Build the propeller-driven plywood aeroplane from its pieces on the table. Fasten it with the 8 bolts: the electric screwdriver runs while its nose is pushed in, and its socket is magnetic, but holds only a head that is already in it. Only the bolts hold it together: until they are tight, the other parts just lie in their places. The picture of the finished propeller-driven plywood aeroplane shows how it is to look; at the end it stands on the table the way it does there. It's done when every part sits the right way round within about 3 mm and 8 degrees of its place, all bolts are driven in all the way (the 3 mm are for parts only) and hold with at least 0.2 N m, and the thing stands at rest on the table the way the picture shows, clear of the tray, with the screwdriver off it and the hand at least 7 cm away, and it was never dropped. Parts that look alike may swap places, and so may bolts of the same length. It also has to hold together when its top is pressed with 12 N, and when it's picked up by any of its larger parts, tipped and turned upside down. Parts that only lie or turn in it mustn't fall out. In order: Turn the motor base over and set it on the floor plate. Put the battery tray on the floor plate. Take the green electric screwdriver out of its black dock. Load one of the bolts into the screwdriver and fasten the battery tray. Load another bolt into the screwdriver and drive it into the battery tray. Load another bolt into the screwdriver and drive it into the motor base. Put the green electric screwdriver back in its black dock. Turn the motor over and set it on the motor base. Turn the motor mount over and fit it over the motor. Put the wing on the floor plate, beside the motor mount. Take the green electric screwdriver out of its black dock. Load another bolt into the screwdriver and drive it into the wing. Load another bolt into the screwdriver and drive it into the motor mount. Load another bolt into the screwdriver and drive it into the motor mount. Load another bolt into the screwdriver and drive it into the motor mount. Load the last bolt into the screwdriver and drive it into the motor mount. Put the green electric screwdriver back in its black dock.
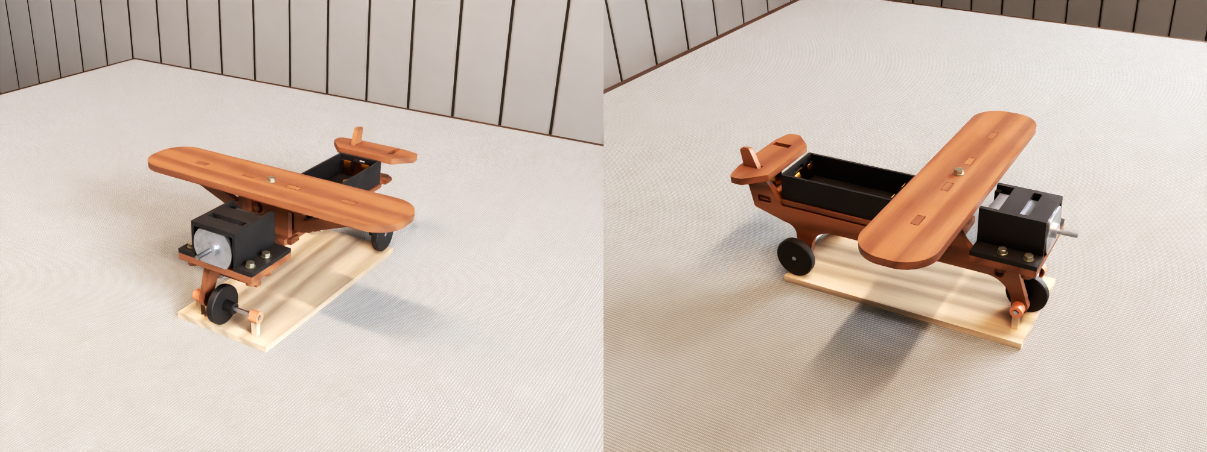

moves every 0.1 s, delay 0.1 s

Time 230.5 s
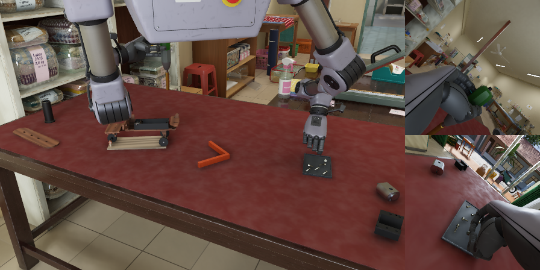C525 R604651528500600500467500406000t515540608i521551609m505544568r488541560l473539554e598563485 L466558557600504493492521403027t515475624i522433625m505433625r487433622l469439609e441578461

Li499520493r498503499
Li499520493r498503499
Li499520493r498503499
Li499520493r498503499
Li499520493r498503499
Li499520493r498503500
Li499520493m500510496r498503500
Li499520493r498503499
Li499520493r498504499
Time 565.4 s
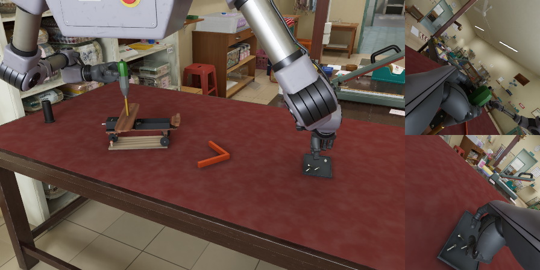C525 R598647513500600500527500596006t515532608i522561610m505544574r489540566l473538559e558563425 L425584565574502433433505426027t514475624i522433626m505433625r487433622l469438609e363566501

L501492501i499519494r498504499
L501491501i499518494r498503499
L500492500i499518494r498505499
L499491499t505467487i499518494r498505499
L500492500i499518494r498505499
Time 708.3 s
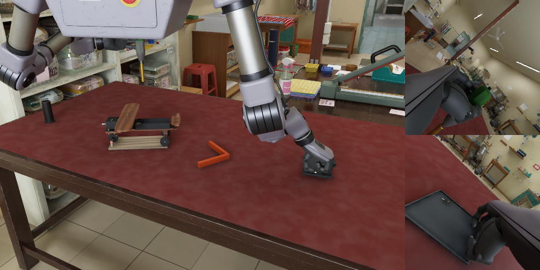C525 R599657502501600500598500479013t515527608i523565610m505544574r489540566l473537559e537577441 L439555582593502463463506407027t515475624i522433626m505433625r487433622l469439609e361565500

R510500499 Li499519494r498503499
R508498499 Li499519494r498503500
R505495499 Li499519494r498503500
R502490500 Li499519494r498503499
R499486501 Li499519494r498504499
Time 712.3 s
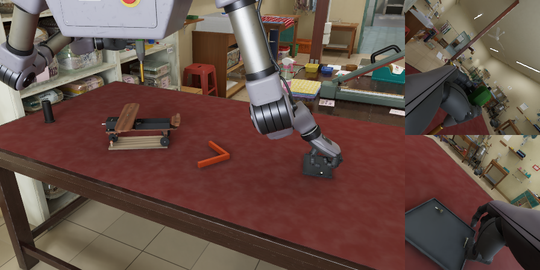C525 R603652502501600500598499479013t515527609i523565610m505544574r489540566l473537559e541575439 L439555582593502463463506407027t515475624i522433626m505433625r487433622l469439609e361565500

Li499519494r498504499
Li499519494r498504499
Li499519494r498503499
Li499519494r498503499
Li499519494r498503499
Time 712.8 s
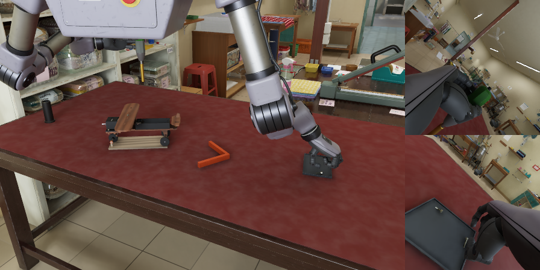C525 R603652502501600500598499479013t515527609i523565610m505544574r489540566l473537559e541575439 L439555582593502463463506407027t515475624i522433626m505433625r487433622l469439609e361565500

Li499519494r498503500
Li499519494r498503500
Li499519494r498503499
Li499519494r498504499
Li499519494r498504499
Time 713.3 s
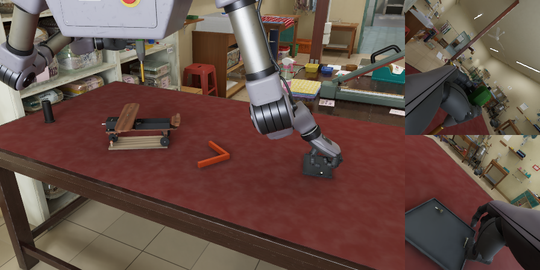C525 R603652502501600500598499479013t515527609i523565610m505544574r489540566l473537559e541575439 L439555582593502463463506407027t515475624i522433626m505433625r487433622l469439609e361565500

Li499519494r498503499
Li499519494r498503499
Li499519494r498503499
Li499519494r498503499
Li499519494r498503499
Li499519494r498503500
Li499519494r498503500
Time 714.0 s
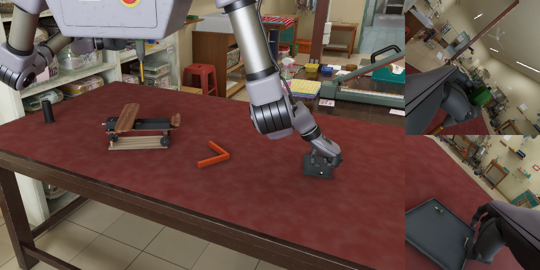C525 R603652502501600500598499479013t515527609i523565610m505544574r489540566l473537559e541575439 L439555582593502463463506407027t515475624i522433626m505433625r487433622l469439609e361565500

Li499519494r498503499
Li499519494r498504499
Li499519494r498504499
Li499519494r498503499
Li499519494r498503499
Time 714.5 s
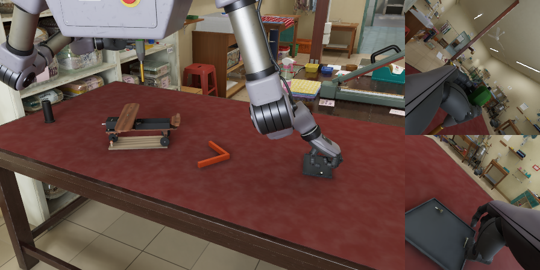C525 R603652502501600500598499479013t515527609i523565610m505544574r489540566l473537559e541575439 L439555582593502463463506407027t515475624i522433626m505433625r487433622l469439609e361565500

Li499519494r498503499
Li499519494r498503499
Li499519494r498503500
Li499519494r498503500
Li499519494r498503499
Li499519494r498504499
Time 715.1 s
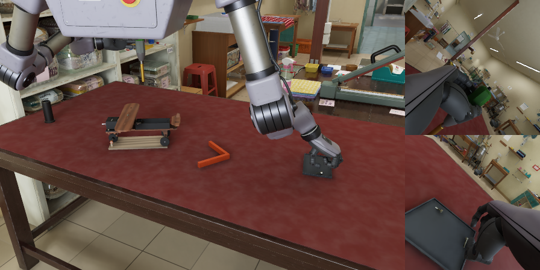C525 R603652502501600500598499479013t515527609i523565610m505544574r489540566l473537559e541575439 L439555582593502463463506407027t515475624i522433626m505433625r487433622l469439609e361565500

Li499519494r498504499
Li499519494r498503499
Li499519494r498503499
Li499519494r498503499
Li499519494r498503499
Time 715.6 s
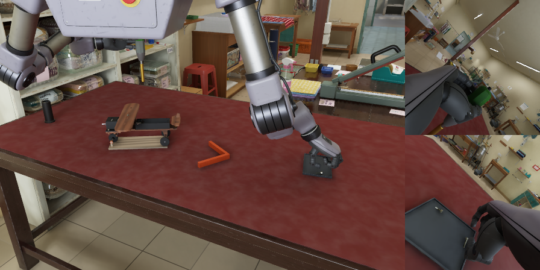C525 R603652502501600500598499479013t515527609i523565610m505544574r489540566l473537559e541575439 L439555582593502463463506407027t515475624i522433626m505433625r487433622l469439609e361565500

Li499519494r498503500
Li499519494r498503500
Li499519494r498503499
Li499519494r498504499
Li499519494r498504499
Li499519494r498503499
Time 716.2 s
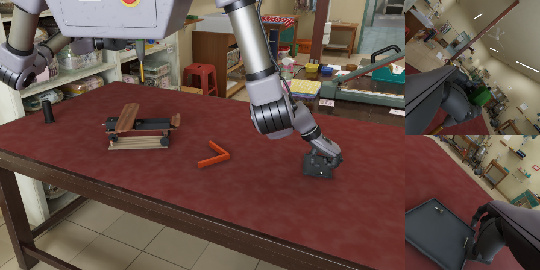C525 R603652502501600500598499479013t515527609i523565610m505544574r489540566l473537559e541575439 L439555582593502463463506407027t515475624i522433626m505433625r487433622l469439609e361565500

Li499519494r498503499
Li499519494r498503499
Li499519494r498503499
Li499519494r498503499
Li499519494r498503500
Li499519494r498503500
Li499519494r498503499
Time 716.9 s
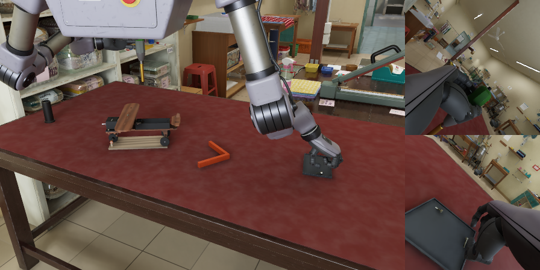C525 R603652502501600500598499479013t515527609i523565610m505544574r489540566l473537559e541575439 L439555582593502463463506407027t515475624i522433626m505433625r487433622l469439609e361565500

Li499519494r498504499
Li499519494r498504499
Li499519494r498503499
Li499519494r498503499
Li499519494r498503499
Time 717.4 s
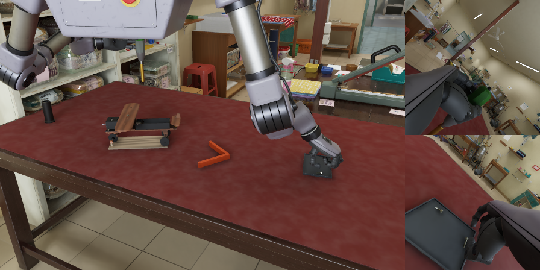C525 R603652502501600500598499479013t515527609i523565610m505544574r489540566l473537559e541575439 L439555582593502463463506407027t515475624i522433626m505433625r487433622l469439609e361565500

Li499519494r498503500
Li499519494r498503500
Li499519494r498503499
Li499519494r498504499
Li499519494r498504499
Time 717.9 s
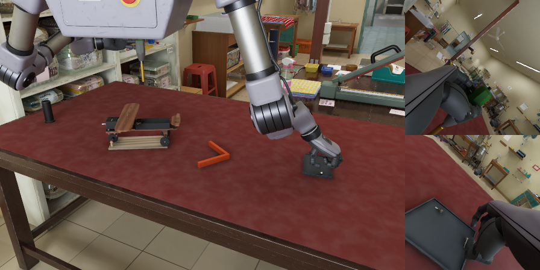C525 R603652502501600500598499479013t515527609i523565610m505544574r489540566l473537559e541575439 L439555582593502463463506407027t515475624i522433626m505433625r487433622l469439609e361565500

Li499519494r498503499
Li499519494r498503499
Li499519494r498503499
Li499519494r498503499
Li499519494r498503499
Li499519494r498503500
Li499519494r498503500
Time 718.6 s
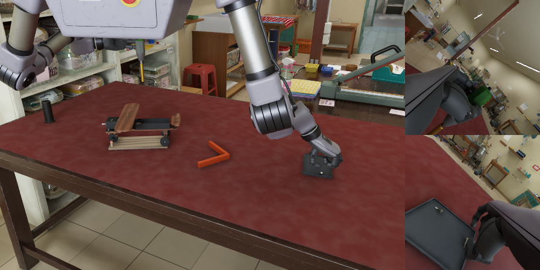C525 R603652502501600500598499479013t515527609i523565610m505544574r489540566l473537559e541575439 L439555582593502463463506407027t515475624i522433626m505433625r487433622l469439609e361565500

Li499519494r498503499
Li499519494r498504499
Li499519494r498504499
Li499519494r498503499
R500500500500503500500 Li499519494r498503499
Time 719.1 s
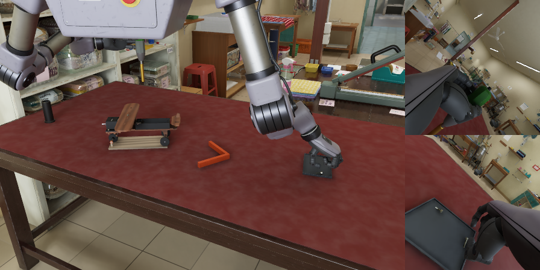C525 R603652502501600500598499479013t515527609i523565610m505544574r489540566l473537559e541575439 L439555582593502463463506407027t515475624i522433626m505433625r487433622l469439609e361565500

R499500500500509500500 Li499519494r498503499
R498500501500516500500 Li499519494r498503500
R497501502500523500500 Li499519494r498503500
R497501502500529500500 Li499519494r498503499
R496501502500532500500 Li499519494r498504499
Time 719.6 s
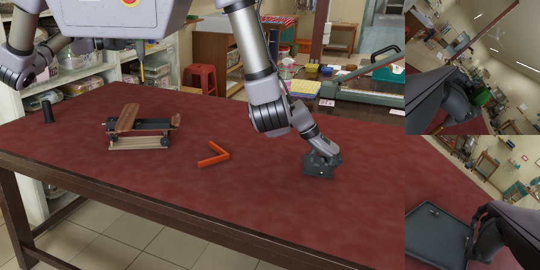C525 R602652502501600500592500460013t515527609i523565610m505544574r489540566l473537559e541576444 L439555582593502463463505407027t515475624i522433626m505433625r487433622l469439609e361565500

R496500501499532500500 Li499519494r498504499
R496501501499532501500 Li499519494r498503499
R496501501500532501500 Li499519494r498503499
R497500501500531500500 Li499519494r498503499
R497501501499526500500 Li499519494r498503499
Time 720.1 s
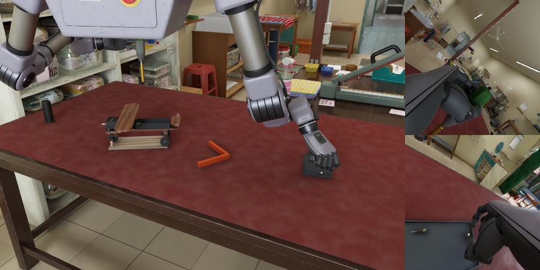C525 R600653502500600501556500417013t515527609i523565610m505544574r489540566l473537559e542576460 L439555582593502463463506407027t515475624i522433626m505433625r487433622l469439609e361565499

R498502501499519501500 Li499519494r498503499
R499505500500511501500 Li499519494r498503500
R500507499 Li499519494r498503500
R499509500500501500500 Li499519494r498503499
R499508502 Li499519494r498504499
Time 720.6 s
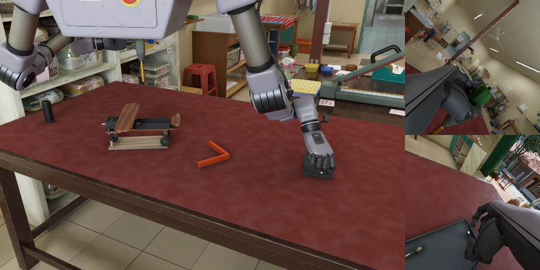C525 R600655502500600500529500404013t515527609i523565610m505544574r489540566l473537559e545574469 L439555582593502463463505407027t515475624i522433626m505433625r487433622l469439609e361565500

R499505505 Li499519494r498504499
R498502507500500500500 Li499519494r498503499
R497501507 Li499519494r498503499
R497500508 Li499519494r498503499
R498500508 Li499519494r498503499
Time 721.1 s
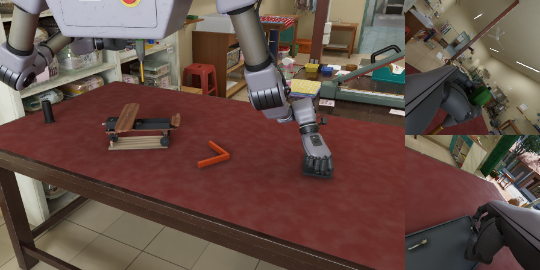C525 R599657504500600500529500404013t515527609i523565610m505544574r489540566l473537559e544573472 L439555582593502463463506407027t515475624i522433626m505433625r487433622l469439609e361565500

R498500508 Li499519494r498503500
R498498507 Li499519494r498503500
R498496506 Li499519494r498503499
R499492504 Li499519494r498504499
R499487501 Li499519494r498504499
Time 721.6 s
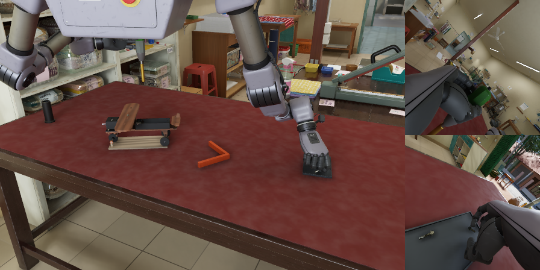C525 R598656508500600500529500404013t515527609i523565610m505544574r489540566l473537559e543573476 L439555582593502463463506407027t515475624i522433626m505433625r487433622l469439609e361565500

R500487499 Li499519494r498503499
Li499519494r498503499
Li499519494r498503499
Li499519494r498503499
Li499519494r498503500
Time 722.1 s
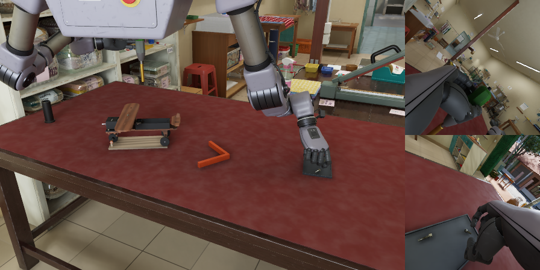C525 R597652508500600500529500404013t515527609i523565610m505544574r489540566l473537559e543573473 L439555582593502463463506407027t515475624i522433626m505433625r487433622l469439609e361565500

Li499519494r498503500
Li499519494r498503499
Li499519494r498504499
Li499519494r498504499
Li499519494r498503499
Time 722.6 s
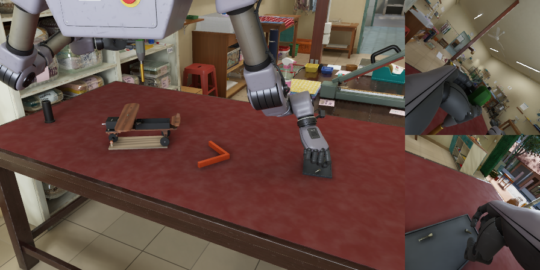C525 R597652508500600500529500404013t515527609i523565610m505544574r489540566l473537559e543573473 L439555582593502463463506407027t515475624i522433626m505433625r487433622l469439609e361565500

Li499519494r498503499
Li499519494r498503499
Li499519494r498503499
Li499519494r498503499
Li499519494r498503500
Li499519494r498503500
Li499519494r498503499
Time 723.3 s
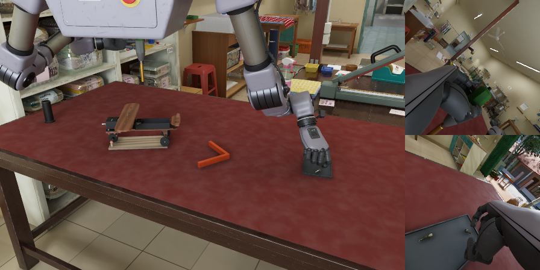C525 R597652508500600500529500404013t515527609i523565610m505544574r489540566l473537559e543573473 L439555582593502463463506407027t515475624i522433626m505433625r487433622l469439609e361565500

Li499519494r498504499
Li499519494r498504499
Li499519494r498503499
Li499519494r498503499
Li499519494r498503499
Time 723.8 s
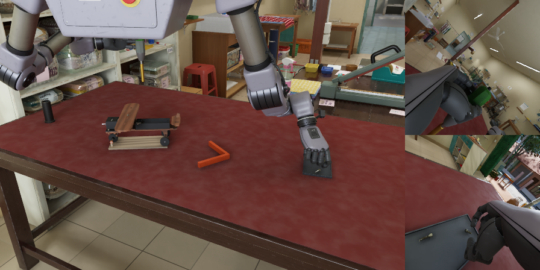C525 R597652508500600500529500404013t515527609i523565610m505544574r489540566l473537559e543573473 L439555582593502463463506407027t515475624i522433626m505433625r487433622l469439609e361565500

Li499519494r498503500
Li499519494r498503500
Li499519494r498503499
Li499519494r498504499
Li499519494r498504499
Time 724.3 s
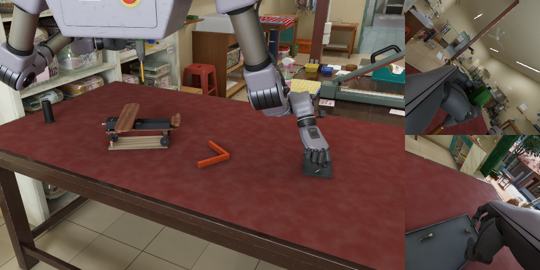C525 R597652508500600500529500404013t515527609i523565610m505544574r489540566l473537559e543573473 L439555582593502463463506407027t515475624i522433626m505433625r487433622l469439609e361565500

Li499519494r498503499
Li499519494r498503499
Li499519494r498503499
Li499519494r498503499
Li499519494r498503499
Li499519494r498503500
Li499519494r498503500
Li499519494r498503499
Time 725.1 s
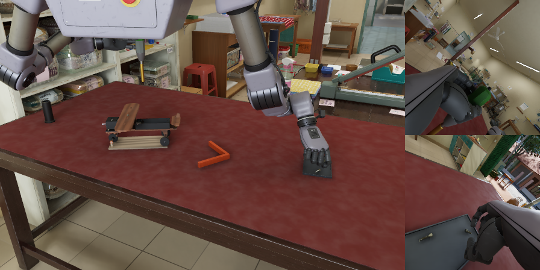C525 R597652508500600500529500404013t515527609i523565610m505544574r489540566l473537559e543573473 L439555582593502463463506407027t515475624i522433626m505433625r487433622l469439609e361565500

Li499519494r498504499
Li499519494r498504499
Li499519494r498503499
Li499519494r498503499
Li499519494r498503499
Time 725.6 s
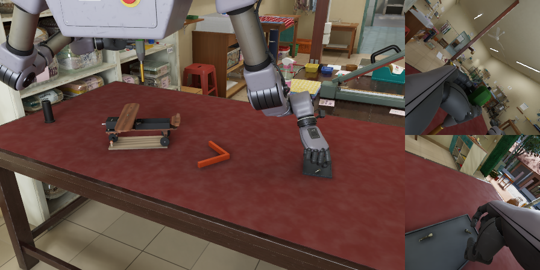C525 R597652508500600500529500404013t515527609i523565610m505544574r489540566l473537559e543573473 L439555582593502463463506407027t515475624i522433626m505433625r487433622l469439609e361565500

Li499519494r498503500
Li499519494r498503500
Li499519494r498503499
Li499519494r498504499
Li499519494r498504499
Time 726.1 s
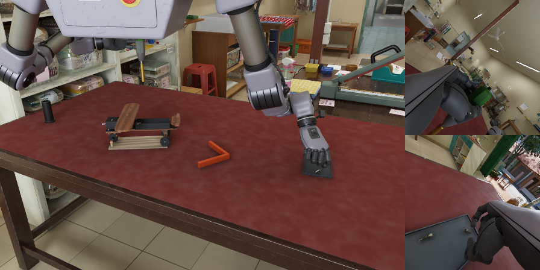C525 R597652508500600500529500404013t515527609i523565610m505544574r489540566l473537559e543573473 L439555582593502463463506407027t515475624i522433626m505433625r487433622l469439609e361565500

Li499519494r498503499
Li499519494r498503499
Li499519494r498503499
Li499519494r498503499
Li499519494r498503499
Li499519494r498503500
Li499519494r498503500
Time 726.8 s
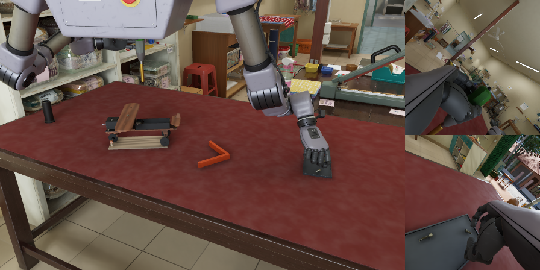C525 R597652508500600500529500404013t515527609i523565610m505544574r489540566l473537559e543573473 L439555582593502463463506407027t515475624i522433626m505433625r487433622l469439609e361565500

Li499519494r498503499
Li499519494r498504499
Li499519494r498504499
Li499519494r498503499
Li499519494r498503499
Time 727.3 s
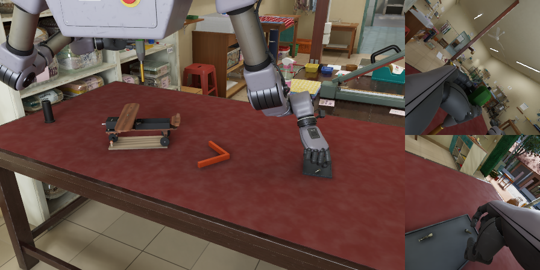C525 R597652508500600500529500404013t515527609i523565610m505544574r489540566l473537559e543573473 L439555582593502463463506407027t515475624i522433626m505433625r487433622l469439609e361565500

Li499519494r498503499
Li499519494r498503500
Li499519494r498503500
Li499519494r498503499
Li499519494r498504499
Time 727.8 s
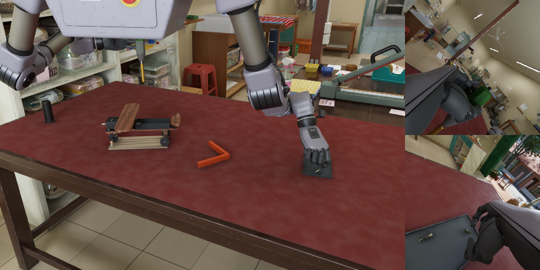C525 R597652508500600500529500404013t515527609i523565610m505544574r489540566l473537559e543573473 L439555582593502463463506407027t515475624i522433626m505433625r487433622l469439609e361565500

Li499519494r498504499
Li499519494r498503499
Li499519494r498503499
Li499519494r498503499
Li499519494r498503499
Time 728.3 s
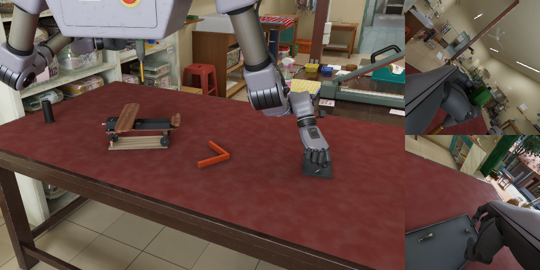C525 R597652508500600500529500404013t515527609i523565610m505544574r489540566l473537559e543573473 L439555582593502463463506407027t515475624i522433626m505433625r487433622l469439609e361565500

Li499519494r498503499
Li499519494r498503500
Li499519494r498503500
Li499519494r498503499
Li499519494r498504499
Li499519494r498504499
Li499519494r498503499
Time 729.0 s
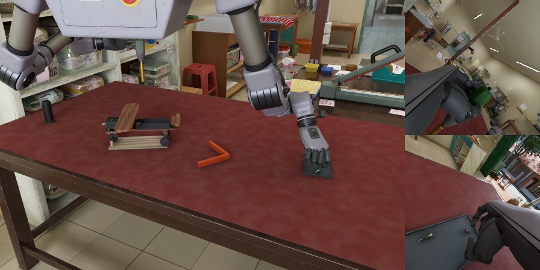C525 R597652508500600500529500404013t515527609i523565610m505544574r489540566l473537559e543573473 L439555582593502463463506407027t515475624i522433626m505433625r487433622l469439609e361565500

Li499519494r498503499
Li499519494r498503499
Li499519494r498503500
Li499519494r498503500
Li499519494r498503499
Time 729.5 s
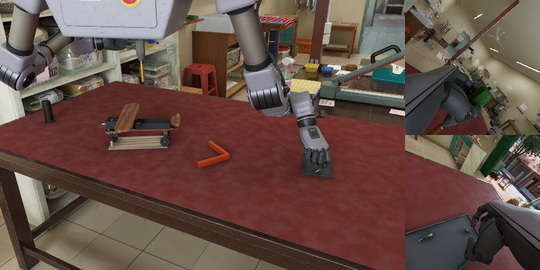C525 R597652508500600500529500404013t515527609i523565610m505544574r489540566l473537559e543573473 L439555582593502463463506407027t515475624i522433626m505433625r487433622l469439609e361565500

Li499519494r498504499
Li499519494r498504499
Li499519494r498503499
Li499519494r498503499
Li499519494r498503499
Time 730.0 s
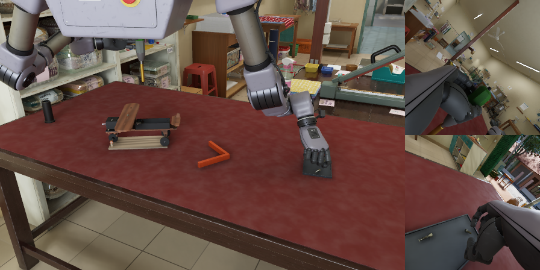C525 R597652508500600500529500404013t515527609i523565610m505544574r489540566l473537559e543573473 L439555582593502463463506407027t515475624i522433626m505433625r487433622l469439609e361565500

Li499519494r498503499
Li499519494r498503499
Li499519494r498503500
Li499519494r498503500
Li499519494r498503499
Li499519494r498504499
Li499519494r498504499
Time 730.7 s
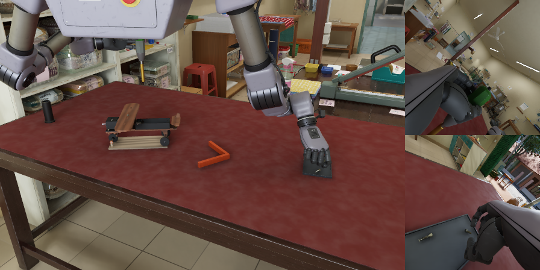C525 R597652508500600500529500404013t515527609i523565610m505544574r489540566l473537559e543573473 L439555582593502463463506407027t515475624i522433626m505433625r487433622l469439609e361565500

Li499519494r498503499
Li499519494r498503499
Li499519494r498503499
Li499519494r498503500
Li499519494r498503500
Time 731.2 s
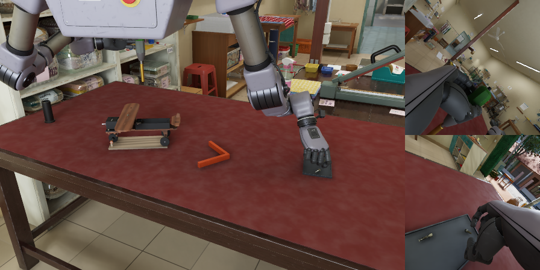C525 R597652508500600500529500404013t515527609i523565610m505544574r489540566l473537559e543573473 L439555582593502463463506407027t515475624i522433626m505433625r487433622l469439609e361565500

Li499519494r498503499
Li499519494r498504499
Li499519494r498504499
Li499519494r498503499
Li499519494r498503499
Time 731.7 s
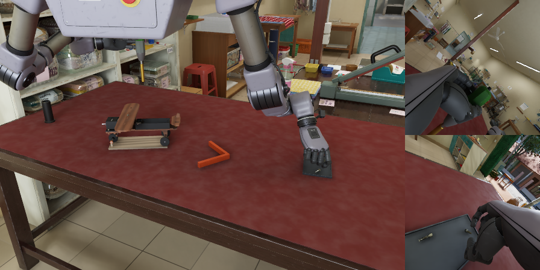C525 R597652508500600500529500404013t515527609i523565610m505544574r489540566l473537559e543573473 L439555582593502463463506407027t515475624i522433626m505433625r487433622l469439609e361565500

Li499519494r498503499
Li499519494r498503499
Li499519494r498503499
Li499519494r498503500
Li499519494r498503500
Li499519494r498503499
Li499519494r498504499
